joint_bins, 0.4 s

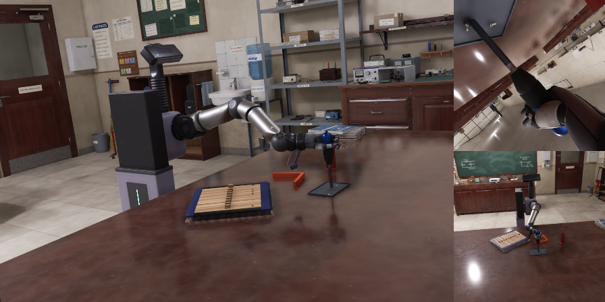R joints -5 112 64 57 -38 53 -31, 0 -874 164, -26 -96 -4, 96 -26 0, 0, tips 12 50 97, 17 40 99, 4 30 99, -9 38 95. Torso joints 601. Base. Camera -1496 -1586 526, 76 61 -20, 60 -79 -11

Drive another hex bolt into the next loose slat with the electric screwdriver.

127 137 127 137 124 131 131 0 128 128 128 128 128 128 128 128 128 128 128 128 128 128 128 128
